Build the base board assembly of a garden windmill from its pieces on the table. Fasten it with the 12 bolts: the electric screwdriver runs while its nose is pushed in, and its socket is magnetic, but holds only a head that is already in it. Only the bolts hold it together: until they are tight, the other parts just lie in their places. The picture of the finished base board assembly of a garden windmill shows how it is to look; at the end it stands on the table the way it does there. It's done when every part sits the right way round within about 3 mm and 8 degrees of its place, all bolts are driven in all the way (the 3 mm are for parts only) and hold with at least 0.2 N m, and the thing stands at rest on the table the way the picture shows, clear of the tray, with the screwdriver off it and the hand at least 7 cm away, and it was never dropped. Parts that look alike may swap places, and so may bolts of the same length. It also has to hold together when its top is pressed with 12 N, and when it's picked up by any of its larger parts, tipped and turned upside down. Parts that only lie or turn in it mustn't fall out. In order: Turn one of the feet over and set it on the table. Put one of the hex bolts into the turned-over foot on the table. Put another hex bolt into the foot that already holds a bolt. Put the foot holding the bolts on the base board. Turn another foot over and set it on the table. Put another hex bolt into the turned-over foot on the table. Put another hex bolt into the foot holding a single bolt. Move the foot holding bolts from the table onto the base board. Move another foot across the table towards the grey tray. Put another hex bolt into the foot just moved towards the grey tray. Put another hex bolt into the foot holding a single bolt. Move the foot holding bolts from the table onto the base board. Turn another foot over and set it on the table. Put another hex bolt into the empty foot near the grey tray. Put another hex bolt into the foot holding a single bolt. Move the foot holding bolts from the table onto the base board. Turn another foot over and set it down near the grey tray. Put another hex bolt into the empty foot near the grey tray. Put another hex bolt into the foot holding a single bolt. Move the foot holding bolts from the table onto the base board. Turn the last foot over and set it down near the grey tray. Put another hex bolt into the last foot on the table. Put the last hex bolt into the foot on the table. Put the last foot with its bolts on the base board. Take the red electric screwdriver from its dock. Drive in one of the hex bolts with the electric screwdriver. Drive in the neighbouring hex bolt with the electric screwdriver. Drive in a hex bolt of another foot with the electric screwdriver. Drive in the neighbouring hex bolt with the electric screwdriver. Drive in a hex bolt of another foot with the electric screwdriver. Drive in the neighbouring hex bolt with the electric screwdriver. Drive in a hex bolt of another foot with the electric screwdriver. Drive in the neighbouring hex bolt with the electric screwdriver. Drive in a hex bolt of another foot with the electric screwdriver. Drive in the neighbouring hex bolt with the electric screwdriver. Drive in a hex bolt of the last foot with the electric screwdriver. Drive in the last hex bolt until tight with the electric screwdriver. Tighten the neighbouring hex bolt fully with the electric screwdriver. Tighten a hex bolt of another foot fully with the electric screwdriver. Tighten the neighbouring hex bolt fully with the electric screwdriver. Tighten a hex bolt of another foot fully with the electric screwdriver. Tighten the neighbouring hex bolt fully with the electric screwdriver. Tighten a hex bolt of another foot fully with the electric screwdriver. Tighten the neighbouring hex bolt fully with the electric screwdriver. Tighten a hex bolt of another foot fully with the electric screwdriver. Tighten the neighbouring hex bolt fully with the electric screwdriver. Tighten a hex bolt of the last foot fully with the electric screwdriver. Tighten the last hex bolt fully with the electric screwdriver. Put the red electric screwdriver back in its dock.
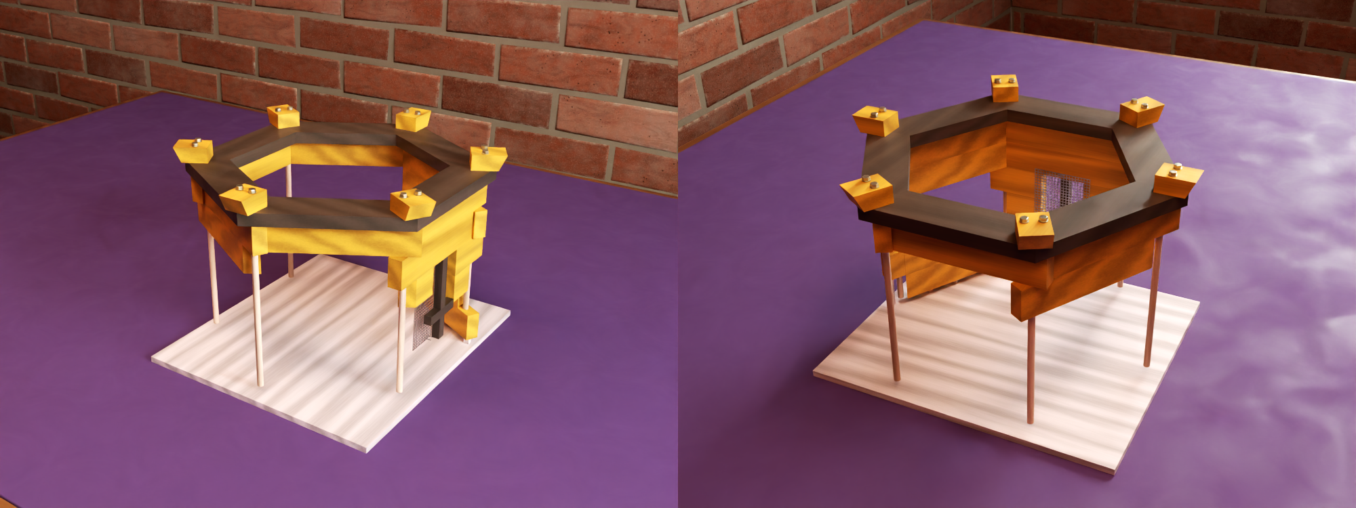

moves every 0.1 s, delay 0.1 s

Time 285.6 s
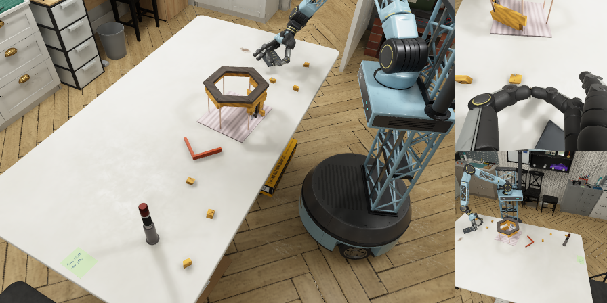C547 R563766660449565444423494563000t500487658i530600674m500509661r470600674e659630664

R501506486486499512500
R501507486486499512500
R500509484485499512500
R499511481485499513500
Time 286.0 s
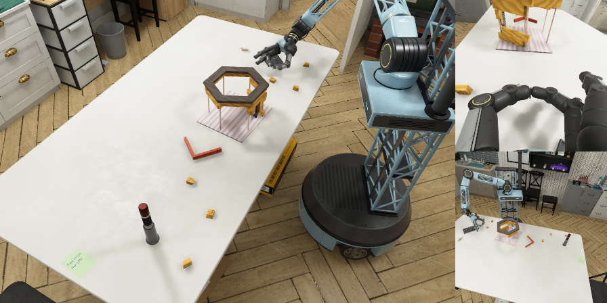C547 R562768654441544432423493563000t500487658i530600674m500509661r470600674e669646672

R500512482488499511500
R500512487492500506500
R499509492
hold
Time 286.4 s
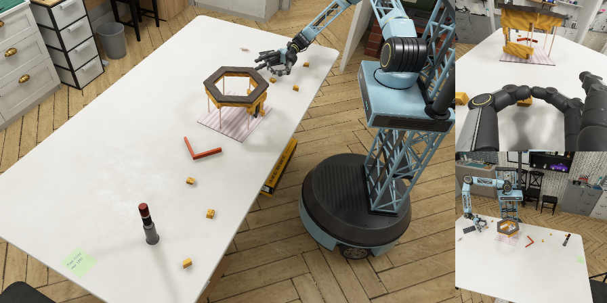C547 R562773647437523426423493563000t500487658i530600674m500509661r470600674e674666677

hold
hold
hold
hold
R500500499
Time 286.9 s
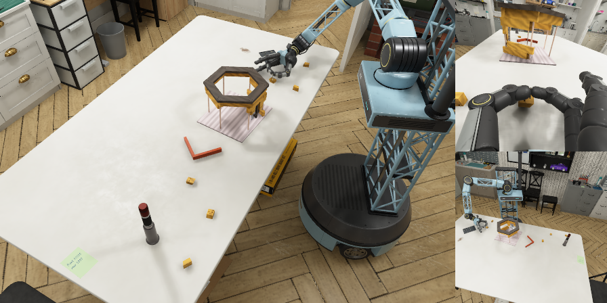C547 R562774647437523426423493563000t500487658i530600674m500509661r470600674e674666677

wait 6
R500500500500500501500
hold
hold
hold
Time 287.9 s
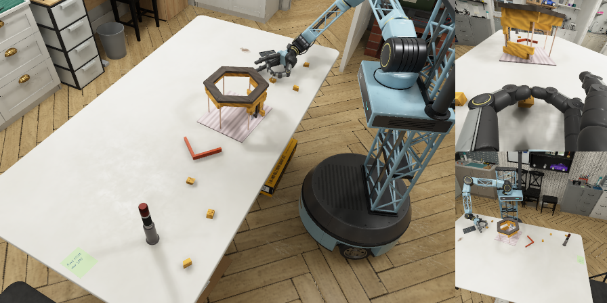C547 R562774647437522426423492563000t500487658i530600674m500509661r470600674e674667677

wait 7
R501500500
R504500499
R506501499
R507501498
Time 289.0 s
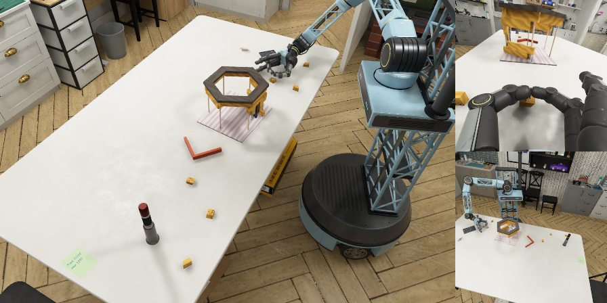C547 R563774646437522426423492563000t500487658i530600674m500509661r470600674e675667677

R505501498
R503502499
hold
R500502500
